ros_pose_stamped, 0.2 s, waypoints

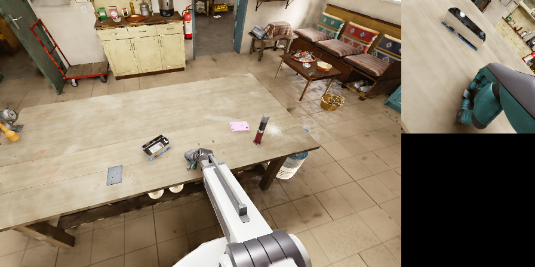R 618 44 -4, 1 0 -100, 94 35 1, 9, tips 17 28 104, 18 67 104, 6 36 87, -8 31 78, -19 33 70. Base. Camera 30 149 905, 66 -19 -73, -27 -96 0
pose: {position: {x: 0.6175, y: 0.0436, z: -0.0039}, orientation: {x: 0.572, y: 0.820, z: 0.001, w: 0.003}}
gripper: {position: 0.0086}
thumb: {thumb_x: 0.0172, thumb_y: 0.0281, thumb_z: 0.1036}
index: {index_x: 0.0177, index_y: 0.0672, index_z: 0.1042}
middle: {middle_x: 0.0063, middle_y: 0.0362, middle_z: 0.0866}
ring: {ring_x: -0.0085, ring_y: 0.0313, ring_z: 0.0778}
little: {little_x: -0.0185, little_y: 0.0326, little_z: 0.0702}
base: {forward: 0.0000, left: 0.0000, turn_left: 0.000}

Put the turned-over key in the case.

pose: {position: {x: 0.6168, y: 0.0440, z: -0.0056}, orientation: {x: 0.571, y: 0.821, z: -0.002, w: 0.002}}
gripper: {position: 0.0084}
thumb: {thumb_x: 0.0172, thumb_y: 0.0291, thumb_z: 0.1036}
index: {index_x: 0.0172, index_y: 0.0672, index_z: 0.1060}
middle: {middle_x: 0.0061, middle_y: 0.0360, middle_z: 0.0863}
ring: {ring_x: -0.0085, ring_y: 0.0315, ring_z: 0.0773}
little: {little_x: -0.0182, little_y: 0.0328, little_z: 0.0706}
base: {forward: -0.0001, left: 0.0002, turn_left: 0.000}
